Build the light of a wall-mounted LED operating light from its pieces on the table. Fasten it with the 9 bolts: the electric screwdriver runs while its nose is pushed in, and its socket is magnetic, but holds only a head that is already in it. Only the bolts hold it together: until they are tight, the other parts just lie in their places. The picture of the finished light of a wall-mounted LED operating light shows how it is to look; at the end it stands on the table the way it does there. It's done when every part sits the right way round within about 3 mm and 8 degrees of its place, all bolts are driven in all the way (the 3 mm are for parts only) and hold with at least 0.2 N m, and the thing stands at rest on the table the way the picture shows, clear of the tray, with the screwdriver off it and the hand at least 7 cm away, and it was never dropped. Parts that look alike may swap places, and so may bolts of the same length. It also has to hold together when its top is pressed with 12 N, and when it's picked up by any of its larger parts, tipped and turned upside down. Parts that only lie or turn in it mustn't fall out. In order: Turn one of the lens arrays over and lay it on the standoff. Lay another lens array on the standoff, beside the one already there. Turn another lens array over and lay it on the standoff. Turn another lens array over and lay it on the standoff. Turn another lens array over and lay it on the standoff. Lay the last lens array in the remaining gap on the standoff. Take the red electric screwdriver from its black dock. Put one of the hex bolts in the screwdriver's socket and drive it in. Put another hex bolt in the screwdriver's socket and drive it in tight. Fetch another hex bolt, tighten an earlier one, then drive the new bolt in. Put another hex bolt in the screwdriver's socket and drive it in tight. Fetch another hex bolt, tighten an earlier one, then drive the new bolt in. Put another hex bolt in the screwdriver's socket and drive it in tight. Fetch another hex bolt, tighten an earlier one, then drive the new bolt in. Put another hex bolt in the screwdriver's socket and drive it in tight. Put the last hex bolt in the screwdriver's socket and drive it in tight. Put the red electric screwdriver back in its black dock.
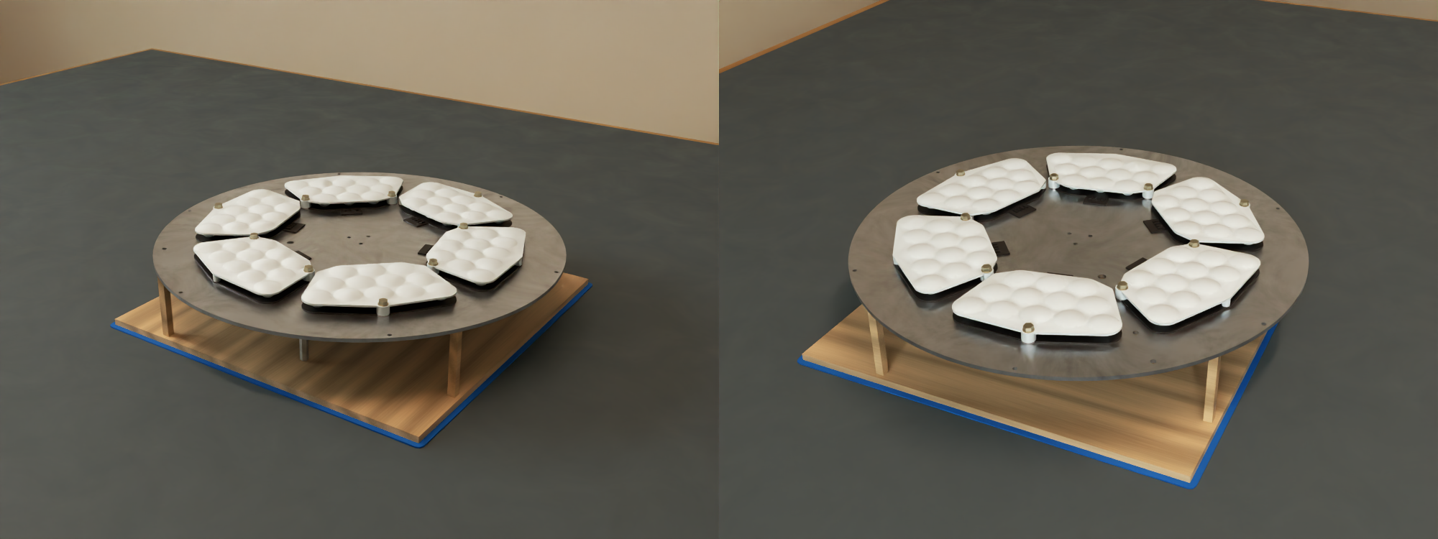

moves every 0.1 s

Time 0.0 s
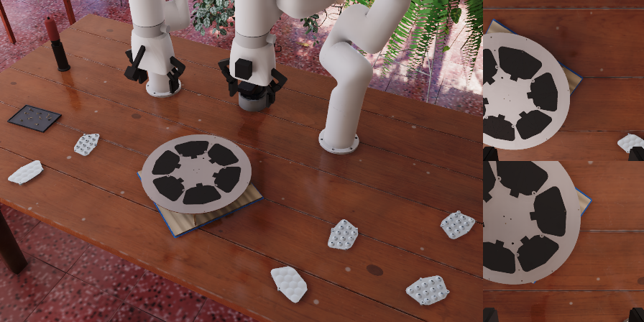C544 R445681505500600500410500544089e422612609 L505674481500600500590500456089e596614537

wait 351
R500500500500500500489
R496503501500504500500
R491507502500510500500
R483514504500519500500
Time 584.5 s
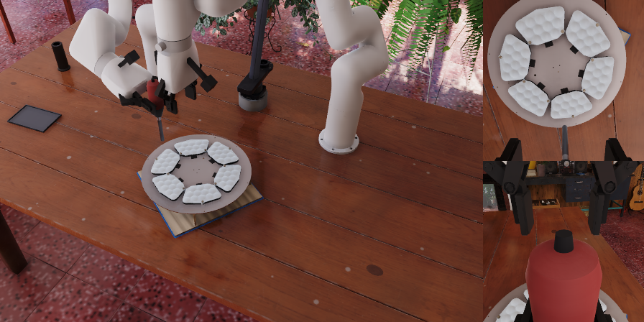C544 R444687494578526444442500419036e429612610 L464677481499600500441499419062e543623552

R484499519500493500500 L544500478
R476497531500488500500 L545499477
R469496539500484500500 L545499477
R466497544500482500500 L545500477
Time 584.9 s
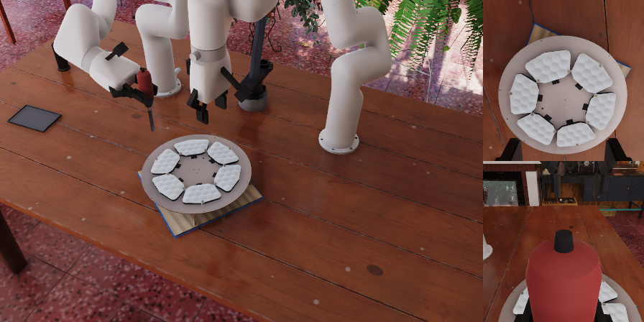C544 R435686506586527455454499411036e428612610 L483677471499600500441499419062e548622555

R465498545500482499500 L542501478e507498502
R465498545501482499500 L538501480
R465498545501482499500 L530500485
R466499544501482500500 L520500490
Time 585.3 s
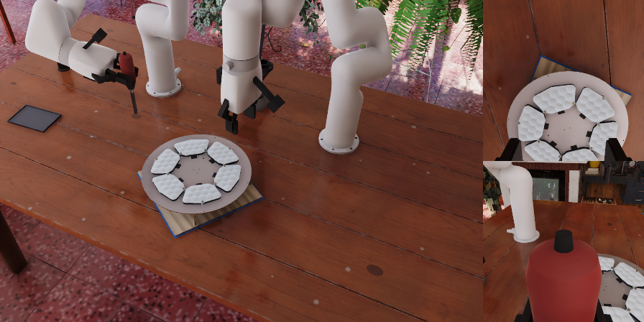C544 R422686522593527475474500403036e423611602 L498677463499600500441499419062e550621556

R466500543500482499500 L511500495
R465499543500481499500 L505500498
R464499544501481499500
R465498544501482500500 L500500500
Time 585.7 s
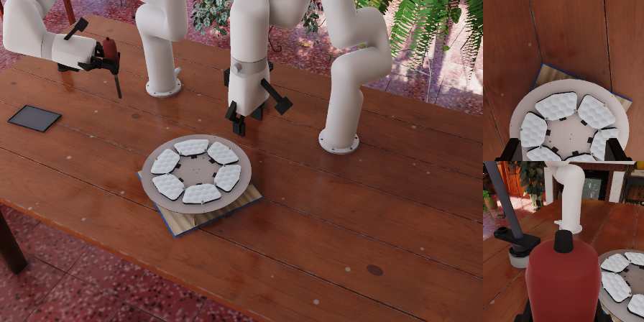C544 R407685541596527499499500400036e415613592 L503677461499600500441499419062e550621556

R464499544500482499500
R464500543500482499500
R464501543501481499500
R465500543501482500500
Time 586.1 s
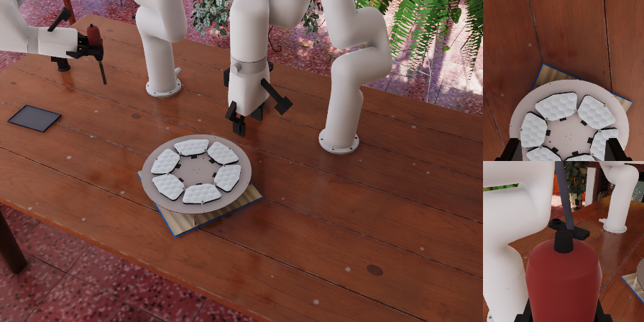C544 R390685562593527525526500404036e407616584 L503677461500600500441500419062e550621556

R466500543501482500500
R465499543501482500500
R465499542501481499500
R464498544500481499500
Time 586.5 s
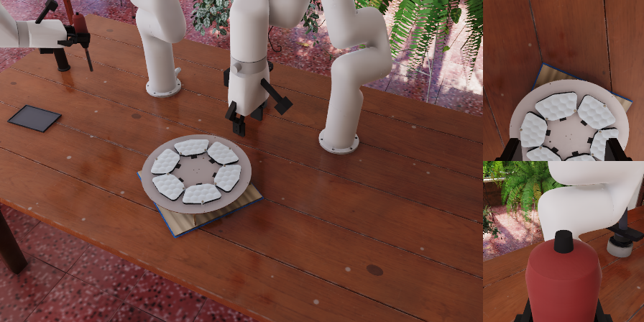C544 R377685578585527545546500411036e403619581 L503677461500600500441500419062e550621556

R464498545500482500500
R464497544501482500500
R464497543501481500500
R464498542500481500500
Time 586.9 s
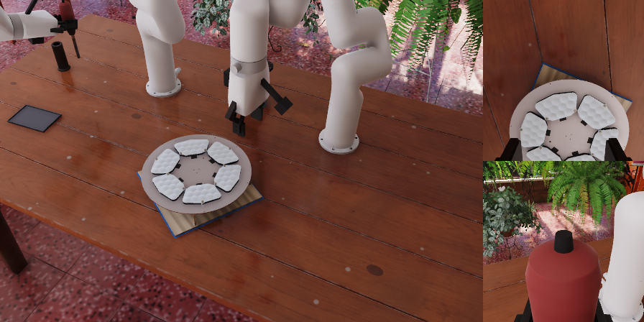C544 R360684599569526567569500428036e401620581 L503677461500600500441500419062e550621556

R464499543500482500500
R463500542500482500500
R464500542501482500500
R464501543501482500500
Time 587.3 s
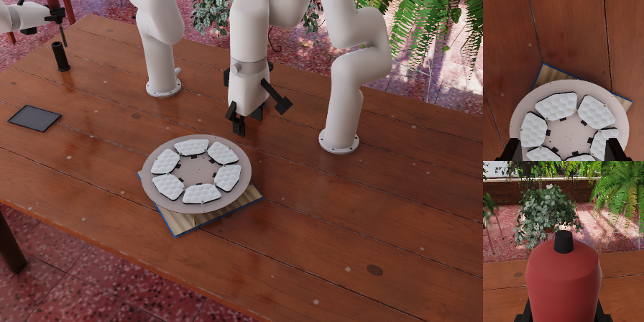C544 R345684616551526582585500447036e401619584 L503677461500600500441500419062e550621556

R465504543500482500500
R467506539500483500500
R473507529500487500500
R484509518500491500500
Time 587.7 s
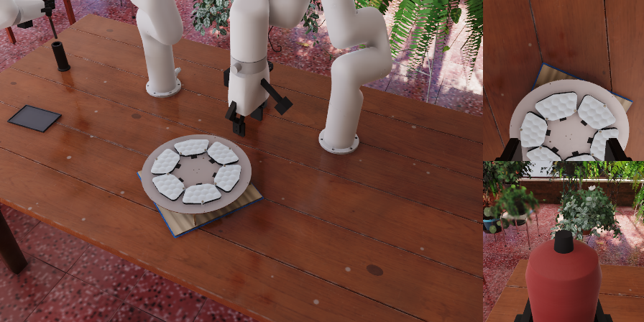C544 R332686631534526590594500465036e401618587 L503677461500600500441500419062e550621556

R493508508
hold
hold
hold
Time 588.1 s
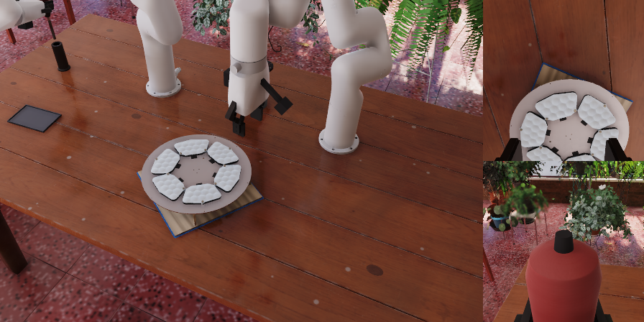C544 R329689635529526592595500470036e401618588 L502677461500600500441500419062e550621556

hold
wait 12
R500502500
R500510500
R500519500
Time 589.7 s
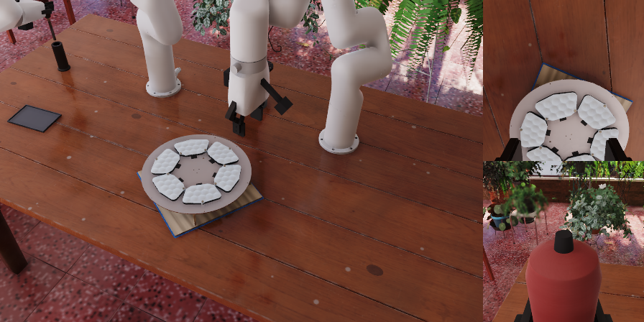C544 R329689635529526592595500470036e400618587 L503677461500600500441500419062e550621556

R500529500
R500536500
R500539500
R499536500
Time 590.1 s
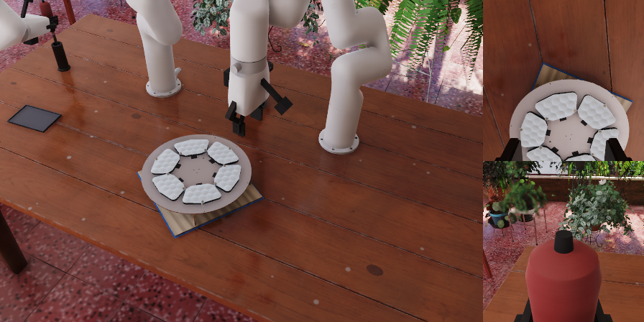C544 R329705635529525592595500470036e394623583 L503677461500600500441500419062e550621556

R500532500
R500526500
R500519500
R500511500
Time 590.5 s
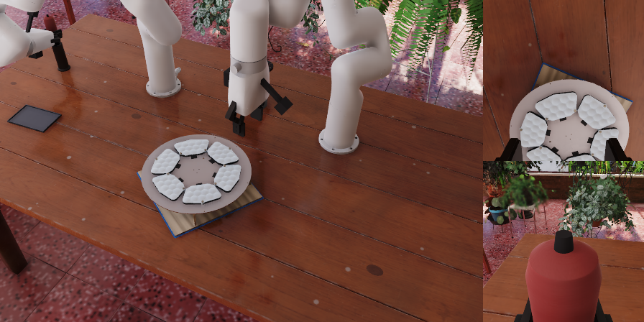C544 R329716635529525592595500470036e388627579 L503677461500600500441500419062e550621556

R500506500
R500503500500500500524
R500501500
hold
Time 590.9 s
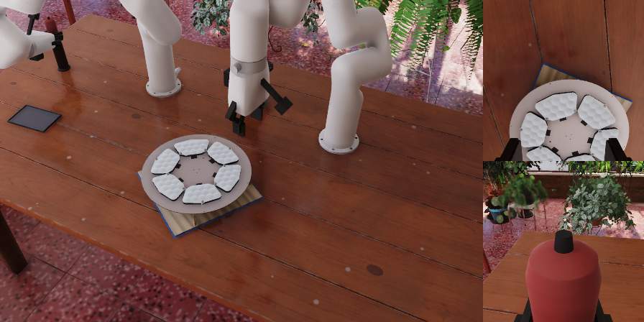C544 R329718635529526592595500470036e387628579 L503677461500600500441500419062e550621556

hold
hold
hold
hold
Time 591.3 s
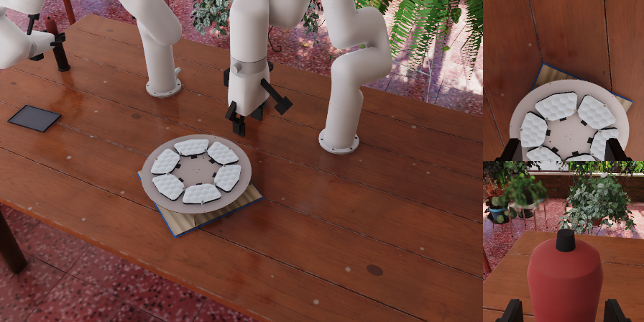C544 R329719635529526592595500470060e387628579 L503677461500600500441500419062e550621556

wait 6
R500500499
R498499495
R496497489
R493494480
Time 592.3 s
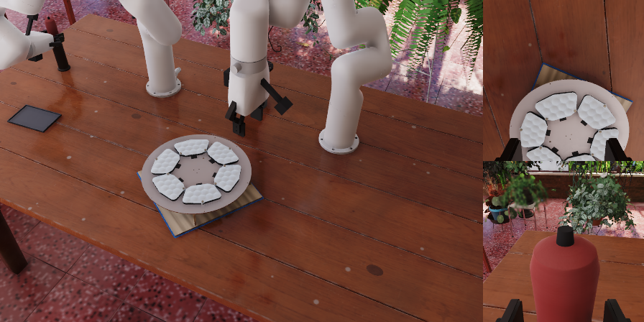C544 R328718632529526592595500470060e387628578 L503677461500600500441500419062e550621556

R492492474
R491492472
R492493476
R494495483
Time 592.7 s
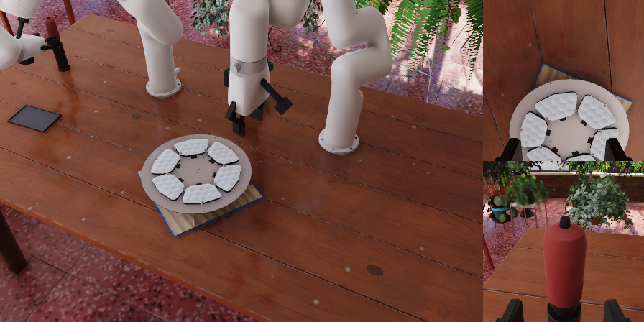C544 R325715623529526592595500470060e387630575 L502677461500600500441500419062e550621556

R496497489
R498499495
hold
hold
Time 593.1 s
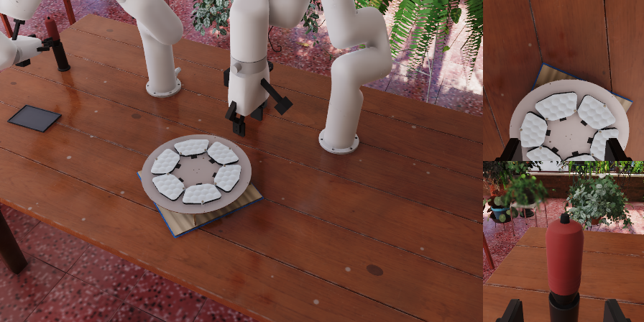C544 R324714619529526592595500470060e387631574 L503677461500600500441500419062e550621556

R500499500
hold
hold
hold
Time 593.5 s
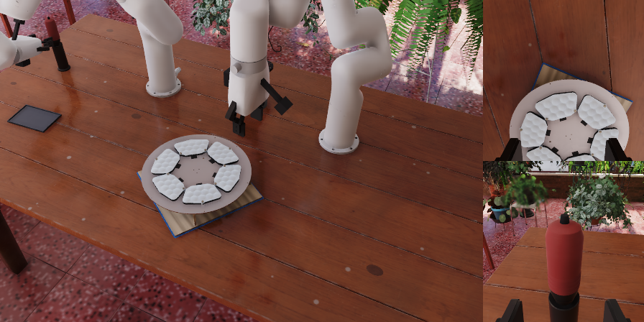C544 R324714619529526592595500470060e387631574 L503677461500600500441500419062e550621556

hold
hold
hold
hold
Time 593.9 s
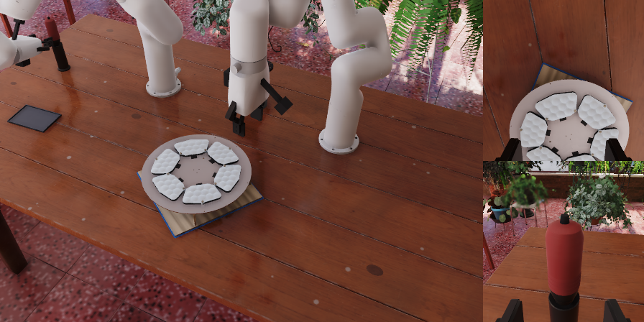C544 R324714619529526592595500470060e387631574 L503677461500600500441500419062e550621556

hold
hold
hold
hold
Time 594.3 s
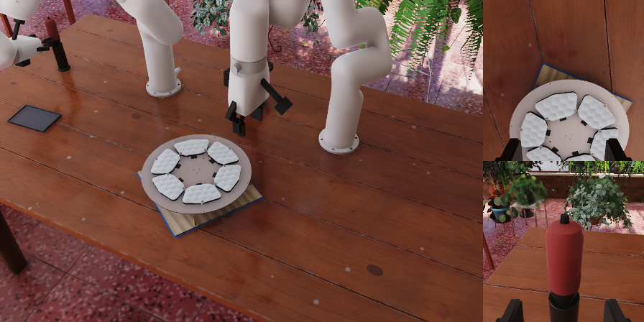C544 R324714619529526592595500470060e387631574 L503677461500600500441500419062e550621556

done
